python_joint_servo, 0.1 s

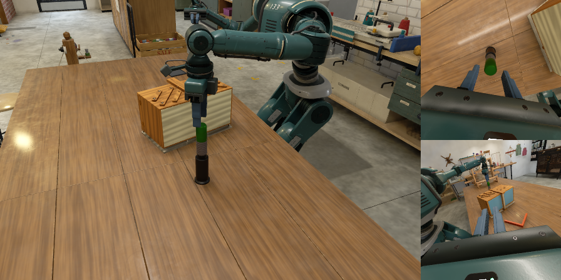R joints 18 54 5 103 -45 82 -59, 412 -253 1073, 10 99 -12, 100 -10 0, 11. L joints 102 73 -95 70 -89 97 -23, 452 557 977, 0 0 -100, -34 -94 0, 50. Torso joints 354. Base. Camera 505 1301 1373, -9 -84 -53, -99 11 0
right.servo_j([0.312, 0.940, 0.085, 1.791, -0.792, 1.425, -1.036])
right.gripper.move(0.011)
left.servo_j([1.778, 1.278, -1.665, 1.224, -1.549, 1.685, -0.405])
left.gripper.move(0.050)
torso.move(0.354)
base.move(0.000, 0.000, 0.000)

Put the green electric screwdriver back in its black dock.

right.servo_j([0.313, 0.940, 0.085, 1.791, -0.792, 1.425, -1.036])
left.servo_j([1.818, 1.264, -1.641, 1.200, -1.562, 1.751, -0.415])
